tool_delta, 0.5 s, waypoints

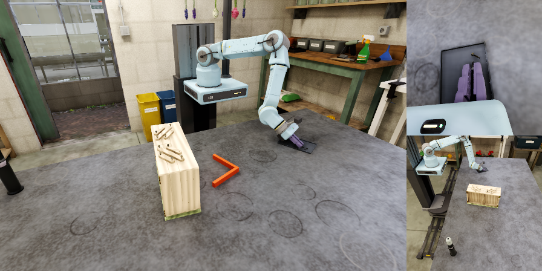R 419 505 828, 65 55 -53, -63 0 -78, 6. Base. Camera 521, -1 48 88, 100 2 0

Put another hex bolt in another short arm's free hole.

R510501493500500500494 B500500500
